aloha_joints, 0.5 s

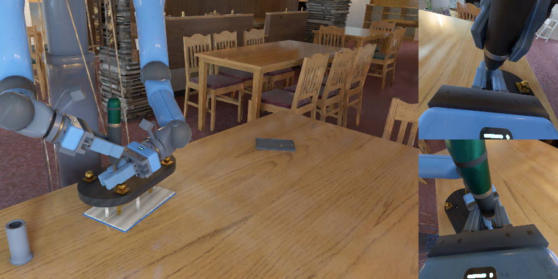R joints 11 11 94 61 -100 102, 524 -104 216, 13 85 -50, 99 -14 1, 30. L joints -18 14 67 76 -61 89, 528 -127 140, 16 -95 -27, -99 -17 1, 14. Torso joints 724. Base. Camera 1291 -403 573, -74 55 -38, 58 81 3
[-0.314, 0.249, 1.169, 1.329, -1.072, 1.555, 0.15, 0.190, 0.198, 1.642, 1.072, -1.740, 1.778, 0.32, 0.724, 0.000, 0.000, 0.000]

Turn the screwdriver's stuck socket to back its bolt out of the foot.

[-0.330, 0.219, 1.224, 1.284, -1.011, 1.630, 0.00, 0.209, 0.209, 1.610, 1.104, -1.750, 1.767, 0.00, 0.724, 0.000, 0.000, 0.000]
